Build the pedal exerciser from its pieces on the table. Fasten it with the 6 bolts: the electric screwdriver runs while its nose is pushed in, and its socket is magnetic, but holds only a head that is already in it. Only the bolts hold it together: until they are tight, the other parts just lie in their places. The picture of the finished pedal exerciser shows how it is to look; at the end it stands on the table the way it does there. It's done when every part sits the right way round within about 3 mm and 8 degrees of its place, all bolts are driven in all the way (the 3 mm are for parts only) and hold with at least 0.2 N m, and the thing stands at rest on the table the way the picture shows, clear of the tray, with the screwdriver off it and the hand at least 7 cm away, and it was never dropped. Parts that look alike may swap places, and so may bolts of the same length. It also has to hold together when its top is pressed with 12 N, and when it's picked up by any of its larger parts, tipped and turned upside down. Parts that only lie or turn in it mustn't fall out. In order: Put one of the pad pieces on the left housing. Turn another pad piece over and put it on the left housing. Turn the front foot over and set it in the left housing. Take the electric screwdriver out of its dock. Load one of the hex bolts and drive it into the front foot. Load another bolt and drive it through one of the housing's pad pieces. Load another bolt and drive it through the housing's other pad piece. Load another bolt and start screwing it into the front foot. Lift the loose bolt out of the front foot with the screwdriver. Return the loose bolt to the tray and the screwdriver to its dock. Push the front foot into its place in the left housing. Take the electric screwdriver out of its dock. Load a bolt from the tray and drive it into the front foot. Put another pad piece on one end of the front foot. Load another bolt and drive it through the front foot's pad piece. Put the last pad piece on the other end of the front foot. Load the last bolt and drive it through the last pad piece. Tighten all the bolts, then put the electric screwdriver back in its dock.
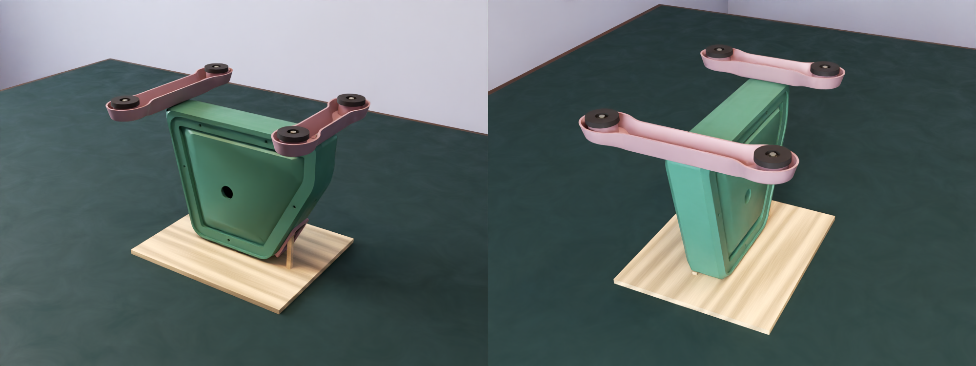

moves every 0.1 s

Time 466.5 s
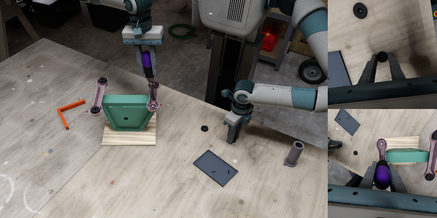C544 R489664469510599497402510519033e431613537 L574742456500600500570500571031e653655432

R499500501
hold
hold
hold
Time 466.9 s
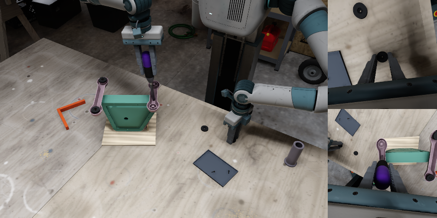C544 R489664469510599498402510519033e431614538 L574742456500600500570500571031e653655432

hold
hold
hold
hold
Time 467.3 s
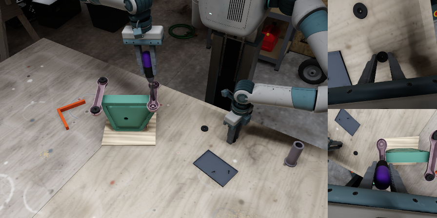C544 R489664469510599497402510519033e431613537 L574742456500600500570500571031e653655432

R499501502
R499500502
hold
hold
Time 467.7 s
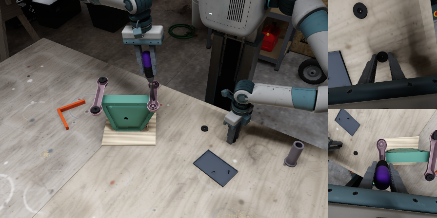C544 R489664469510599497402511519033e431613538 L574742456500600500570500571031e653655432

R499500501
hold
hold
hold
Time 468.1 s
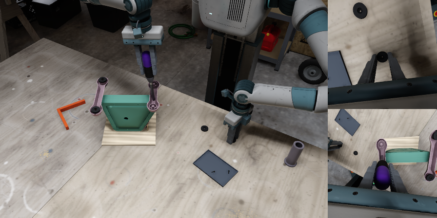C544 R489664469510599497402511519033e431613538 L574742456500600500570500571031e653655432

hold
hold
hold
hold
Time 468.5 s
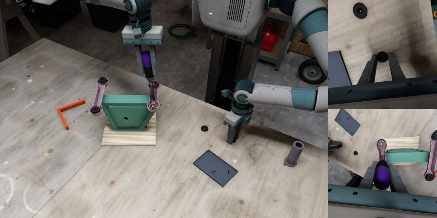C544 R489664469510599497402511519033e431613538 L574742456500600500570500571031e653655432

hold
hold
hold
hold
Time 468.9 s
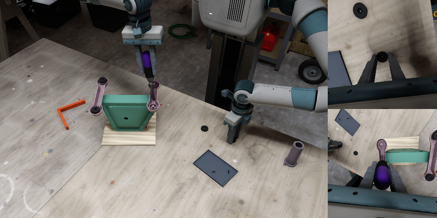C544 R489664469510599497402510519033e431614538 L574742456500600500570500571031e653655432

R499501501
R499500501
hold
hold
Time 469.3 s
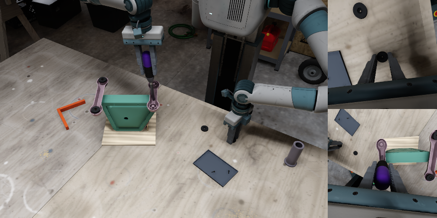C544 R489664469510599497402510519032e431613537 L574742456500600500570500571031e653655432

hold
R499499502
R499501502
R500500502
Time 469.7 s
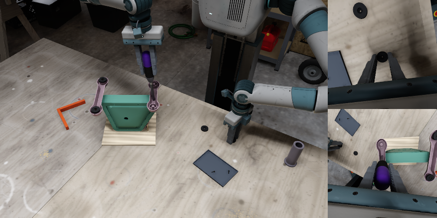C544 R489664469510599497402511519033e431614538 L574742456500600500570500571031e653655432

hold
hold
hold
hold
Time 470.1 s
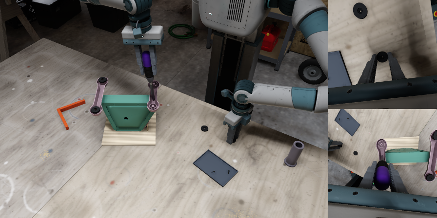C544 R489664469510599497402511519033e431614538 L574742456500600500570500571031e653655432

hold
hold
hold
hold
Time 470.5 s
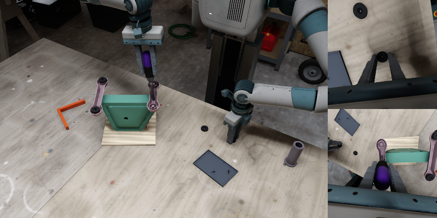C544 R489664469510599497402510519033e431613537 L574742456500600500570500571031e653655432

R499499501
hold
hold
hold
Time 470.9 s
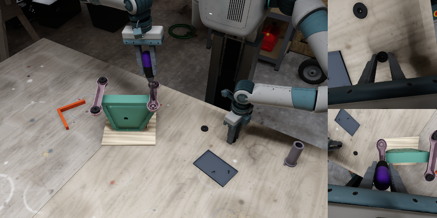C544 R489664469510599497402511519033e431613538 L574742456500600501570500571031e653655432

hold
hold
hold
hold
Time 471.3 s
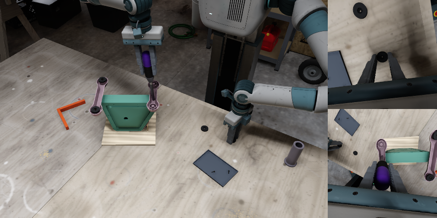C544 R489664469510599497402510519032e431613538 L574742456500600500570500571031e653655432

hold
hold
hold
R500501501
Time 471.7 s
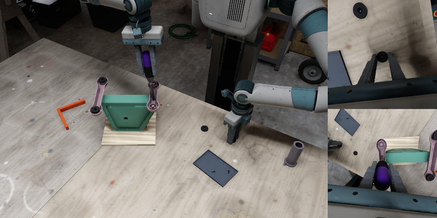C544 R489664469510599497402510519033e431614538 L574742456500600500570500571031e653655432

R500499501
Re500498500
hold
hold
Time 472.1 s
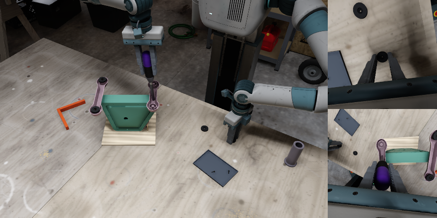C544 R489664469510599497402510519033e431613537 L574742456500600501570500571031e653655432

hold
hold
R500499502
hold
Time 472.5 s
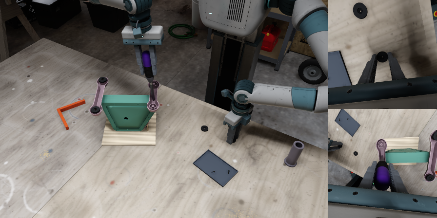C544 R489664469510599496402511519033e431613538 L574742456500600500570500571031e653655432

hold
hold
hold
hold
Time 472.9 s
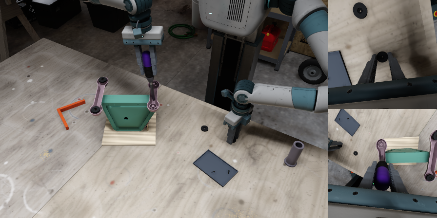C544 R489664469510599497402511519033e431613538 L574742456500600500570500571031e653655433

hold
hold
hold
R500500502
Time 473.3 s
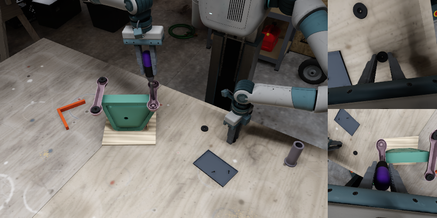C544 R489664469509600498402510519033e431612537 L574742456500600500570500571031e653655433

R499500501
hold
hold
hold
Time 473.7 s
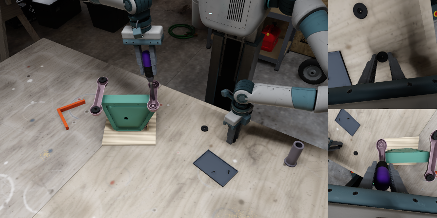C544 R489664469510599497402511519032e431613538 L574742456500600500570500571031e653655432

hold
hold
hold
hold
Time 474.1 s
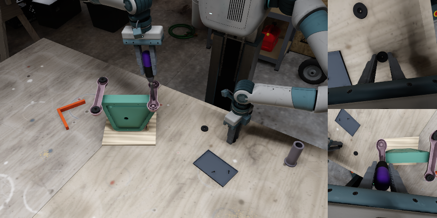C544 R489664469510599497402510519033e431613538 L574742456500600500570500571031e653655432

hold
hold
hold
hold
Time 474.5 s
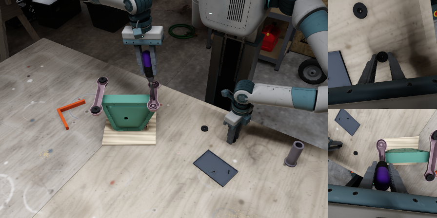C544 R489664469510599497402511519033e431613538 L574742456500600500570500571031e653655432

hold
hold
hold
hold
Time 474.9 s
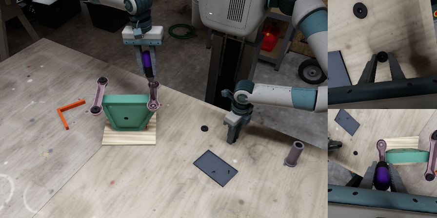C544 R489664469510599497402510519033e431613538 L574742456500600500570500571031e653655432

hold
hold
hold
hold
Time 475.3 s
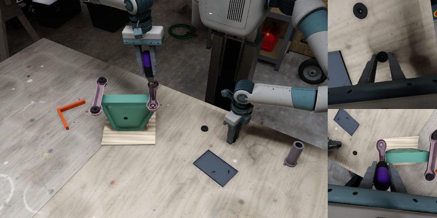C544 R489664469509600497402510519032e431612537 L574742456500600500570500571031e653655432

hold
R500497501
R500496501
hold
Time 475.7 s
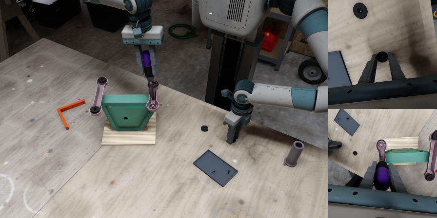C544 R488664469510600497402510519033e431612538 L574742456500600500570500571031e653655432

hold
R501497501
R501497502500500498500
hold
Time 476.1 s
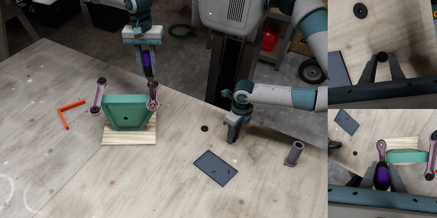C544 R488663469509600497402510519033e431612538 L574742456500600500570500571031e653655432

hold
R501498501500500497500
R501498501500500497500
hold
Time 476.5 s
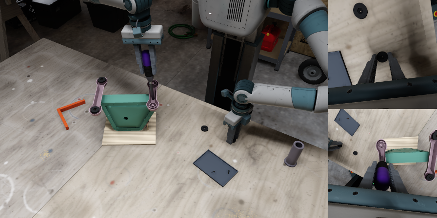C544 R488663469510599497402510519033e431612538 L574742456500600500570500571031e653655432

hold
hold
hold
hold
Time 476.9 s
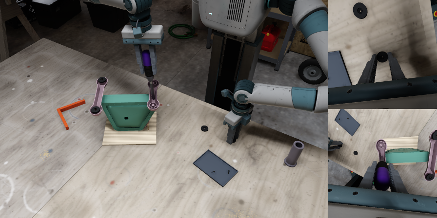C544 R489663469510599497402511519033e431612537 L574742456500600500570500571031e653655433

hold
R500500502500500499500
R500499502
hold
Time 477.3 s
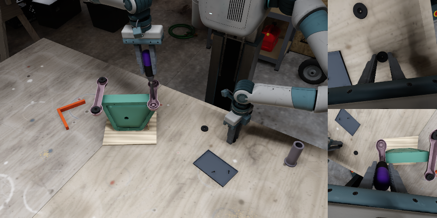C544 R489663469510599497402511519033e431612537 L574742456500600500570500571031e653655432

R500498501
R499497502500500500500
R499496501
R499496501
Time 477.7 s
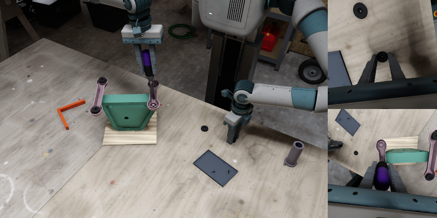C544 R489663469510599497402511519033e431612538 L574742456500600500570500571031e653655432

hold
hold
hold
hold
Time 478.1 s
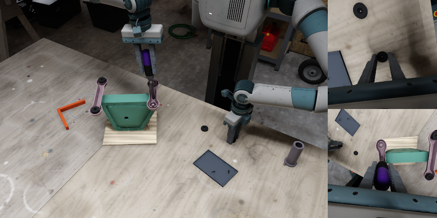C544 R489662469510599497402511519033e431612537 L574742456500600501570500571031e653655432

hold
hold
hold
hold
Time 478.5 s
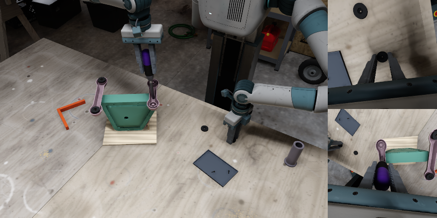C544 R488662469510599498402511519033e431612537 L574742456500600500570500571031e653655432

hold
hold
hold
hold
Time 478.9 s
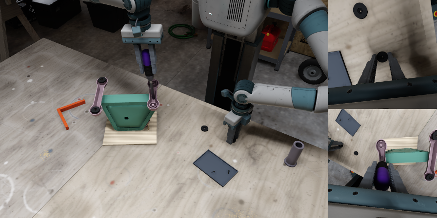C544 R488662469511599497402511519033e431612538 L574742456500600501570500571031e653655432

hold
hold
hold
hold
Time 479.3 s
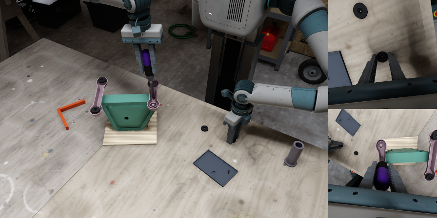C544 R488662469511599497402511519033e431612538 L574742456500600500570500571031e653655432

hold
hold
hold
hold
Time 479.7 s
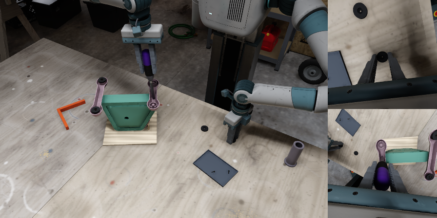C544 R488662469511599497402511519033e431612538 L574742456500600500570500571031e653655432

hold
hold
hold
hold
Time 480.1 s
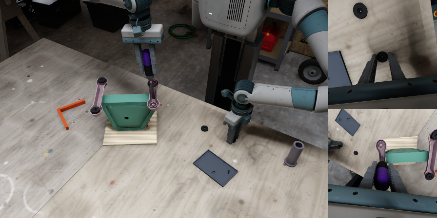C544 R489662469510599497402511519033e431612537 L574742456500600500570500571031e653655432

hold
hold
hold
hold
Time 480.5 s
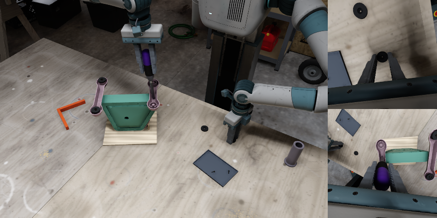C544 R489662469510599497402511519033e431612538 L574742456500600500570500571031e653655433

hold
hold
hold
hold
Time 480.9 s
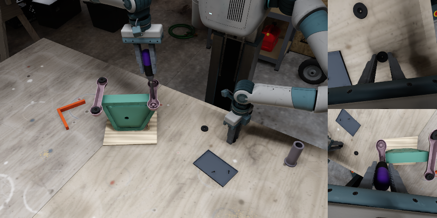C544 R489662469511599497402511519033e431612538 L574742456500600500570500571031e653655432

hold
hold
hold
hold
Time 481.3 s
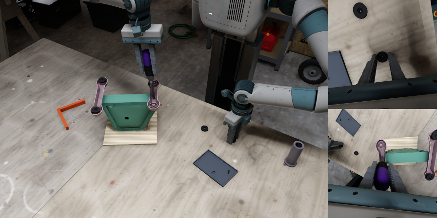C544 R489662469511599497402511519033e431612538 L574742456500600500570500571031e653655432

hold
hold
hold
hold
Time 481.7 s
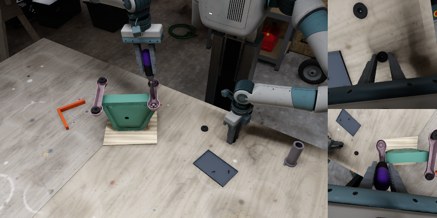C544 R489662469511599497402511519033e431612538 L574742456500600500570500571031e653655432

hold
hold
hold
hold
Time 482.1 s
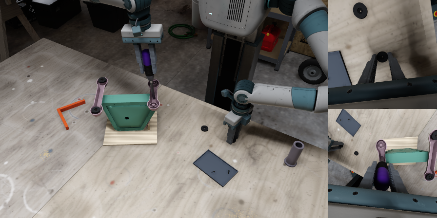C544 R489662469511599497402511519033e431612538 L574742456500600500570500571031e653655432

hold
hold
hold
hold
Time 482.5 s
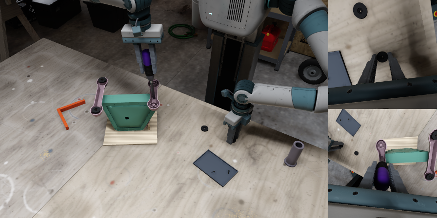C544 R489662469510599497402511519033e431612538 L574742456500600500570500571031e653655432

hold
hold
hold
hold
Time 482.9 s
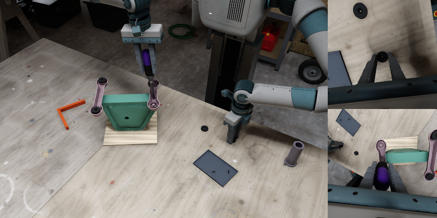C544 R489662469511599497402511519033e431612538 L574742456500600500570500571031e653655432

hold
hold
hold
hold
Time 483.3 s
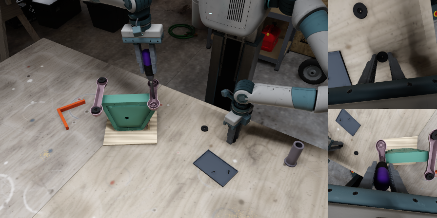C544 R489662469511599497402511519033e431612538 L574742456500600500570500571031e653655432

hold
hold
hold
hold
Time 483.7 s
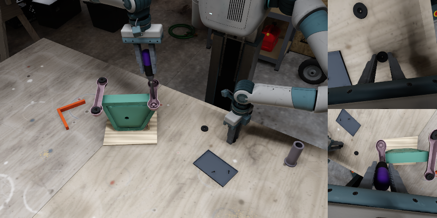C544 R489662469511599497402511519033e431612538 L574742456500600500570500571031e653655433

hold
hold
hold
hold
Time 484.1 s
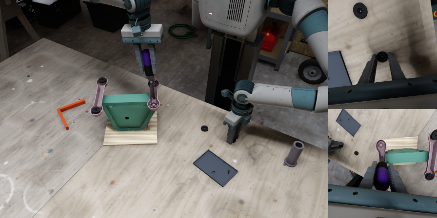C544 R489662469511599497402511519033e431612538 L574742456500600500570500571031e653655432

hold
hold
hold
hold
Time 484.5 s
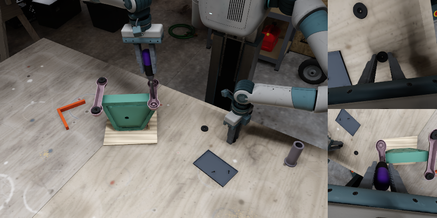C544 R489662469511599497402511519033e431612537 L574742456500600500570500571031e653655432

hold
hold
hold
hold
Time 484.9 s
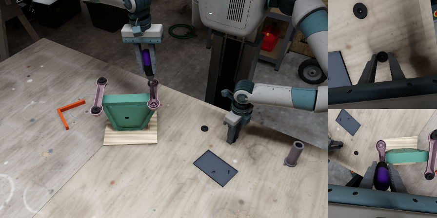C544 R489662469511599497402511519033e431612538 L574742456500600500570500571031e653655432

hold
hold
hold
hold
